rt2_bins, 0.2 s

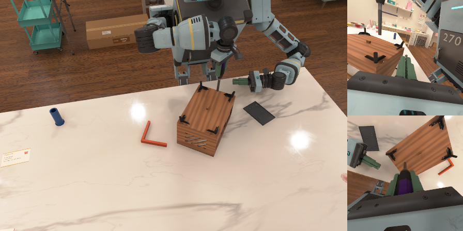R 433 -56 339, 0 1 -100, 56 -83 0, 29. L 365 62 196, -26 -96 -7, -96 26 0, 2. Base. Camera 1256 -431 1082, -63 13 -76, 20 98 -1

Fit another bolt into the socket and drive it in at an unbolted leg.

0 108 155 129 128 128 128 254 128 128 128 128 128 128 244 128 128 128
